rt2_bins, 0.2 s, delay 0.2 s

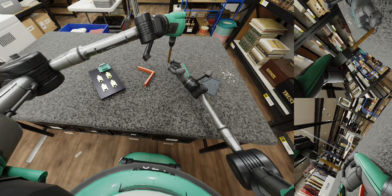R 600 -45 155, 9 96 25, 99 -10 2, 0, tips 18 40 107, 19 52 108, 7 45 63, -10 43 56, -22 42 51. L 662 -45 322, 100 2 -8, -1 98 19, 0, tips 34 -64 103, 20 -39 67, 5 -38 67, -10 -33 64, -21 -31 62. Base. Camera 136 8 509, 55 7 -83, 10 -99 -1

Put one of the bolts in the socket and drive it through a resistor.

0 128 128 128 128 128 128 255 128 128 128 128 128 128 128 128 128 128 128 128 128 128 128 128 128 128 128 128 128 255 128 128 128 128 128 128 128 128 128 128 127 128 128 128 128 128 128 128
